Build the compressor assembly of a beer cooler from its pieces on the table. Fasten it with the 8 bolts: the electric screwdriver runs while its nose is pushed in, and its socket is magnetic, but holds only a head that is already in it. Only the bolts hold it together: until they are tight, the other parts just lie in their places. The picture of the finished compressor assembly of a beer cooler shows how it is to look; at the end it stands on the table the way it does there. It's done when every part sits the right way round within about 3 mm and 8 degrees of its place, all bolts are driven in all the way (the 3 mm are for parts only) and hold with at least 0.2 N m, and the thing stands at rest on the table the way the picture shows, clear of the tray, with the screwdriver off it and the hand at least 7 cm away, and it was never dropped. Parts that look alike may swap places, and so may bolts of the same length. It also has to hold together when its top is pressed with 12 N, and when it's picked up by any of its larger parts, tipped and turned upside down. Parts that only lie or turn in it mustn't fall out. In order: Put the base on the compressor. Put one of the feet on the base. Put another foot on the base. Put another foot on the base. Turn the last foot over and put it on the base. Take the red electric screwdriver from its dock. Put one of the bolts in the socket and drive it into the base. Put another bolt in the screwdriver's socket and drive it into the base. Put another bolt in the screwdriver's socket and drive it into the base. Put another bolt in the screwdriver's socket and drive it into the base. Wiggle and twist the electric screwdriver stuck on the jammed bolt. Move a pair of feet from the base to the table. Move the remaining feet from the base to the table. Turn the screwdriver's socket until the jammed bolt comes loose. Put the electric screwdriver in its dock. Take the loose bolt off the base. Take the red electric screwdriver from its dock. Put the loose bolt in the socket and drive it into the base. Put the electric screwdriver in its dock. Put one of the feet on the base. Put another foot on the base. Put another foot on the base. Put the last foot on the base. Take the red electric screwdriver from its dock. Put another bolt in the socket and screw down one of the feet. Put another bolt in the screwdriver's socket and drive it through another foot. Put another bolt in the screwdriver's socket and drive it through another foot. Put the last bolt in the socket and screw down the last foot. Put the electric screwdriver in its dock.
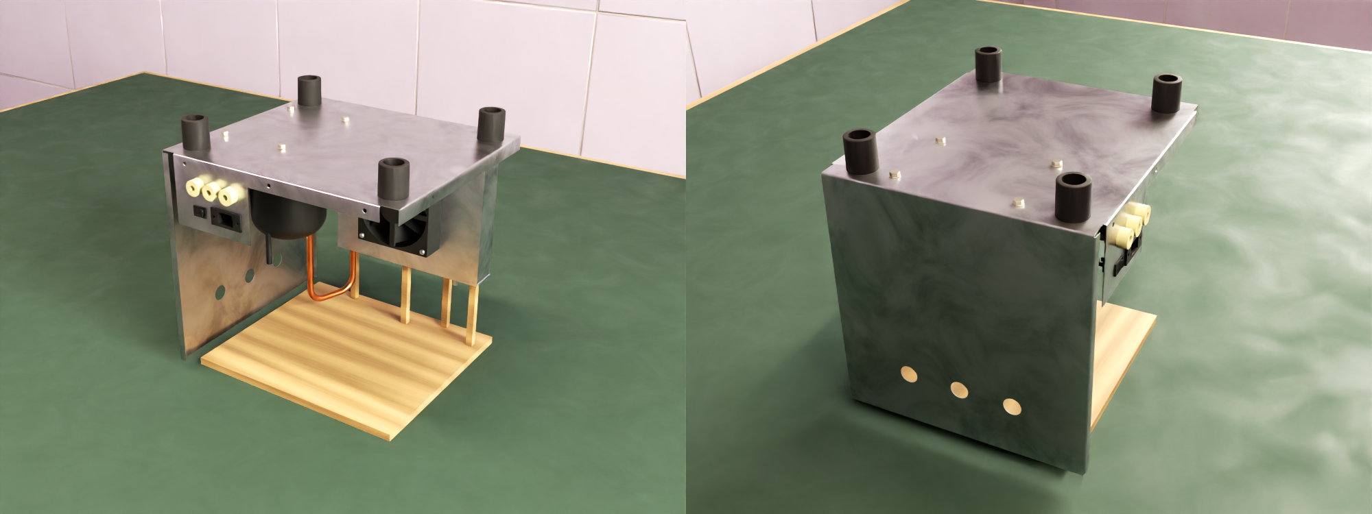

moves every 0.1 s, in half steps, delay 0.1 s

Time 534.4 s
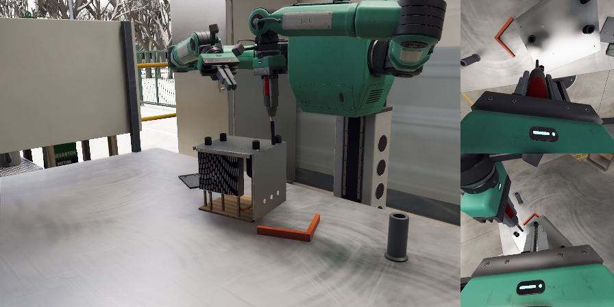C514 R502527539536557427410500455005e453507667 L528539531505600496469506595034e603489483

hold
hold
hold
hold
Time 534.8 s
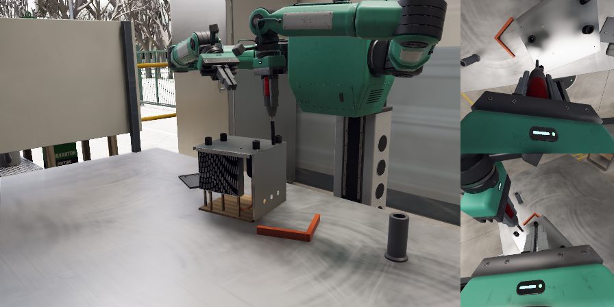C514 R502527539536557427410500455005e453507667 L528539531505600496469506595033e603489483

hold
hold
hold
hold
